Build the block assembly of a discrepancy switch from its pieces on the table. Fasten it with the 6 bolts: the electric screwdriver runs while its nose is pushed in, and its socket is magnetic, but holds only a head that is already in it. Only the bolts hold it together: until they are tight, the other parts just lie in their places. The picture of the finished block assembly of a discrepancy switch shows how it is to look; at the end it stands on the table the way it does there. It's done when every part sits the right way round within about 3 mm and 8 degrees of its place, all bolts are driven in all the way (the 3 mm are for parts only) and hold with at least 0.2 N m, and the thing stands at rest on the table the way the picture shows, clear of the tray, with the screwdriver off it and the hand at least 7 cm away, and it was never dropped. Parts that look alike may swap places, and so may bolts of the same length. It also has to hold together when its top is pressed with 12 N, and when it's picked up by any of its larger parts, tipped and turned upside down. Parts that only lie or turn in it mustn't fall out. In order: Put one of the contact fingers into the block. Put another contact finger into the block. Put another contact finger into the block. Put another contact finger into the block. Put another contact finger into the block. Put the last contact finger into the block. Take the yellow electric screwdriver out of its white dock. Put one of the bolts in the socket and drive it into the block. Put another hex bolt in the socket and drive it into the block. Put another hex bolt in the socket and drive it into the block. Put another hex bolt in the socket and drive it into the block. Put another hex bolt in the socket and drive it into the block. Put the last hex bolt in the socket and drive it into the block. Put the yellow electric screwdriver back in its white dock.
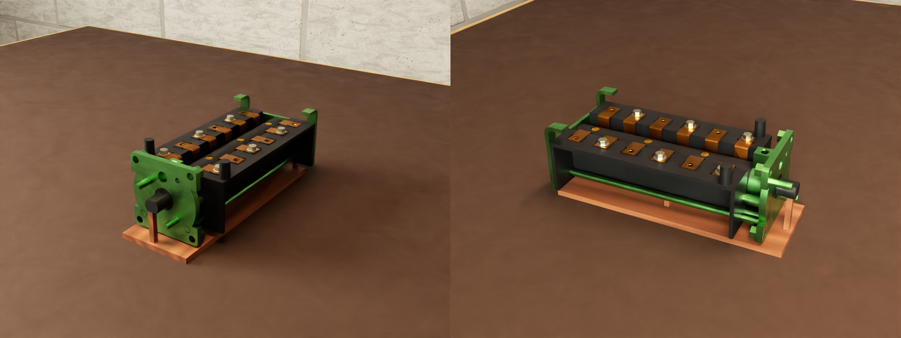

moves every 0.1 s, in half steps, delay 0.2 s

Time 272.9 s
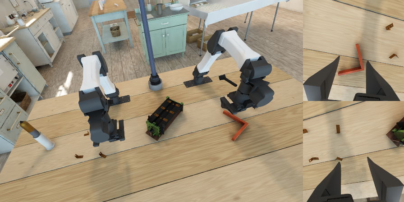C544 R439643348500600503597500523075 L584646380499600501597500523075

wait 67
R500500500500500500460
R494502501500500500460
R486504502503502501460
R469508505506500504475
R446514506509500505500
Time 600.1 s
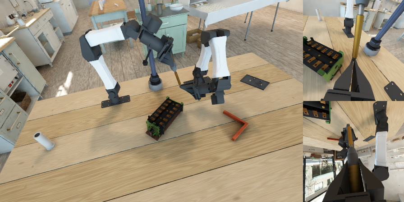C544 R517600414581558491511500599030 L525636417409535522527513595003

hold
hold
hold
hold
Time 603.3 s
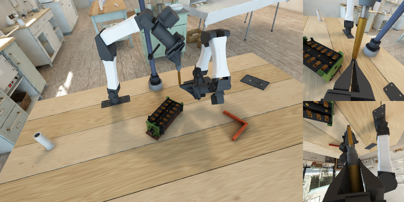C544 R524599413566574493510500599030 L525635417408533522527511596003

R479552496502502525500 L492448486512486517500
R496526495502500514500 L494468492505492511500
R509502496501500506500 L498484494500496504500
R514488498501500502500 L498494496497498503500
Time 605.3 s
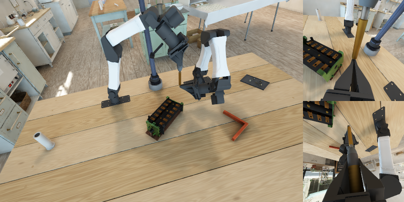C544 R526599413563577495510499599030 L525636417409535522528512595002

hold
hold
hold
hold
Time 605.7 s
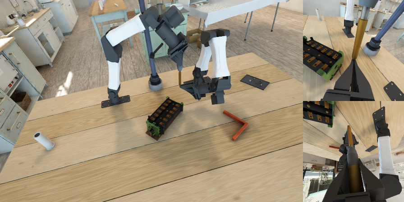C544 R526599413563577495510499599030 L525636417409535522528512595002

hold
hold
hold
hold
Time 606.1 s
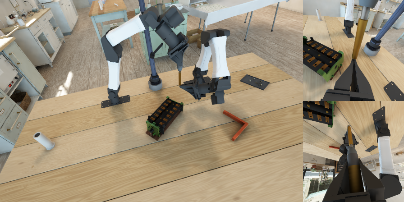C544 R526599413563577495510499599030 L525636417409535522528512595002

hold
hold
hold
hold
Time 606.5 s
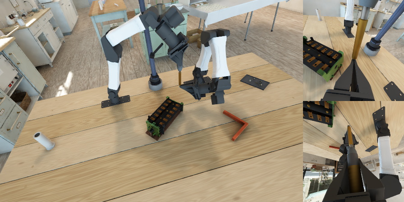C544 R526599413563577495510499599030 L525636417409535522528512595002

hold
hold
hold
hold
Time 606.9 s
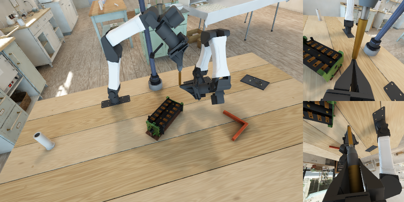C544 R526599413563577495510499599030 L525636417409535522528512595002

hold
hold
hold
hold
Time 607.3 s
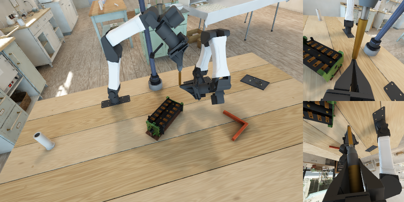C544 R526599413563577495510499599030 L525636417409535522527512595002

hold
hold
hold
hold
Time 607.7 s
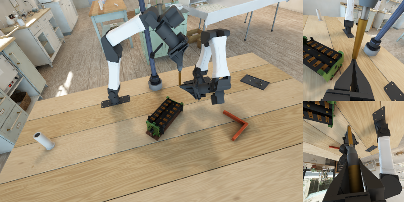C544 R526599413563577495510499599030 L525636417409535522527512595002

hold
hold
hold
hold
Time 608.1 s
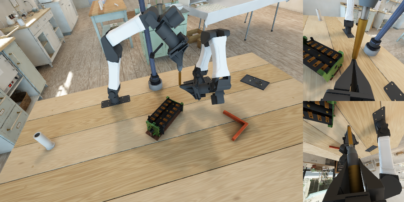C544 R526599413563577495510499599030 L525636417409535522527512595002

hold
hold
hold
hold
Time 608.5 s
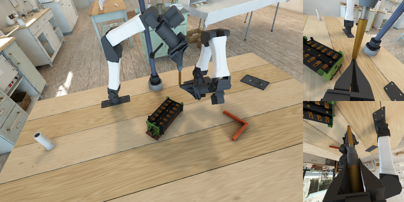C544 R526599413563577495510499599030 L525636417409535522527512595002

L501508502497502497515
L501506502499502498514
L501500502500500500500
hold
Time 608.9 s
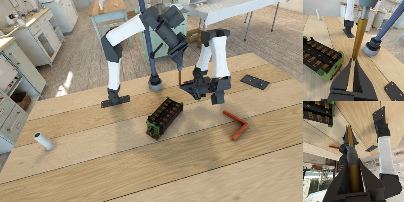C544 R526599413563577495510499599030 L525637417409535522527512595016

L499500503
R513466499497498484500
R511474500499498487500
R512476502498498490500
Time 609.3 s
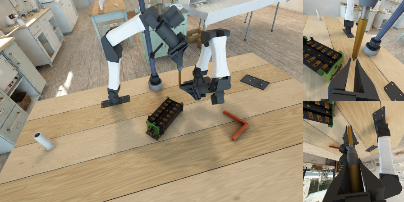C544 R526599413563577495510499599030 L525636417409535522527512595016

R509472500498500490500
R506466489498504490500
R500464476498506490500
R492464456498510490500
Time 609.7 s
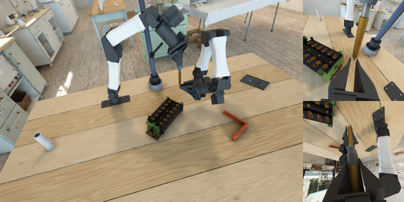C544 R526598413563577495510499599030 L525636417409535522527512595016

R478468433497518488500
R464474413497526488500
R450482404495530489500
R437486401495532489500
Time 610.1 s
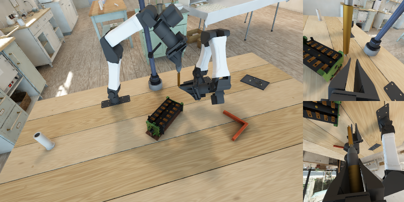C544 R521597404562578489519499598030 L525636417409535522527512595016

R426492401495532489500
R421496404495534489500
R418500407493534490500
R416506417493532490500
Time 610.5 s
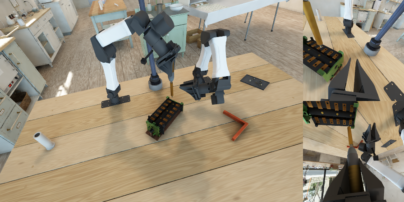C544 R509599388558578477538499593030 L525636417409535522527512595016

R410512424493532490500
R413516435492530491500
R422518447492528491500
R447516464492520491500
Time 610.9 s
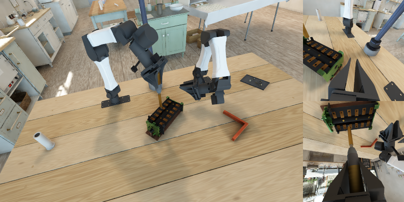C544 R492605375553578466555500584030 L525636417409535522527512595016

R469512474
R488504483492506492500
R499494487
hold
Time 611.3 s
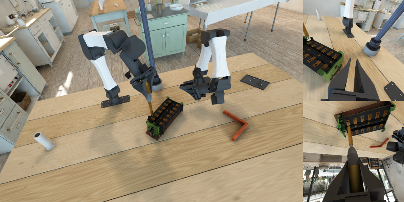C544 R484611371549578461562500578030 L525636417409535522527512595016

hold
hold
hold
hold
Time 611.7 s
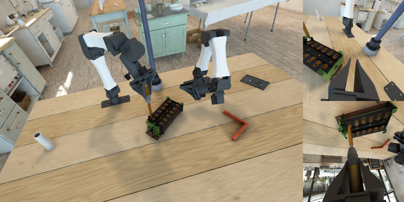C544 R483612371548578461563500578030 L525636417409535522527512595016

hold
hold
hold
hold
